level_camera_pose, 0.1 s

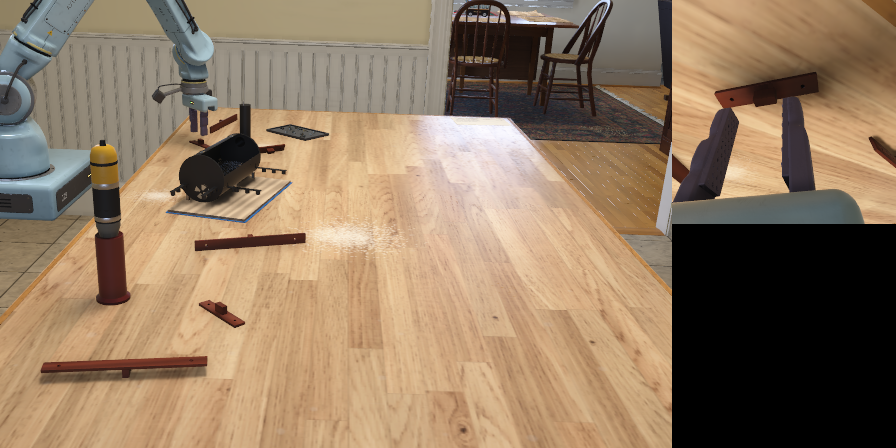R -342 444 1921, 0 100 0, -65 0 76, 36. Base. Camera 488, 1 34 94, 100 -3 0
R415611730500600500435500576036 B500500500

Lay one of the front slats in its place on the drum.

R416616730
